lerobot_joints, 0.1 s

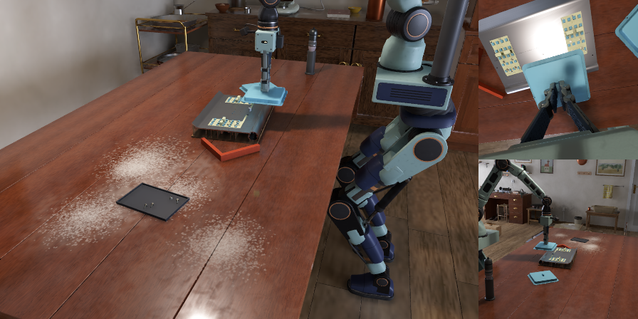R joints -30 26 -4 109 2 45 19, 444 207 128, 1 0 -100, 10 -99 0, 7. Torso joints 305. Base. Camera 100 1425 554, 29 -82 -49, -94 -34 0
{"j1.pos": -29.7, "j2.pos": 25.8, "j3.pos": -3.7, "j4.pos": 108.8, "j5.pos": 2.1, "j6.pos": 45.1, "j7.pos": 19.4, "grip.pos": 5, "t1.pos": 304.7, "forward.pos": 0.0, "left.pos": 0.0, "turn_left.pos": 0.0}

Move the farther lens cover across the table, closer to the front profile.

{"j1.pos": -33.8, "j2.pos": 22.8, "j3.pos": -3.0, "j4.pos": 115.8, "j5.pos": 1.9, "j6.pos": 41.5, "j7.pos": 24.3, "grip.pos": 0, "t1.pos": 304.7, "forward.pos": 0.0, "left.pos": 0.0, "turn_left.pos": 0.0}
